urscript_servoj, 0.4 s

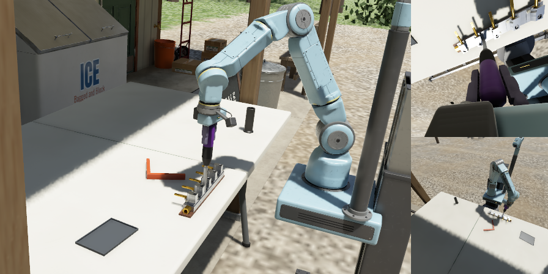R joints -16 24 33 107 -33 63 50, 409 299 213, 1 -1 -100, -19 -98 1, 32. Torso joints 457. Base. Camera -20 1524 720, 31 -88 -36, -93 -36 9
servoj([-0.2777, 0.4153, 0.5676, 1.8690, -0.5846, 1.0957, 0.8773])
rq_move(140)
set_torso([0.457])
set_base([0.000, 0.000, 0.0000])

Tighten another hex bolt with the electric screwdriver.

servoj([-0.2790, 0.4185, 0.5649, 1.8801, -0.5852, 1.0770, 0.8885])
rq_move(255)
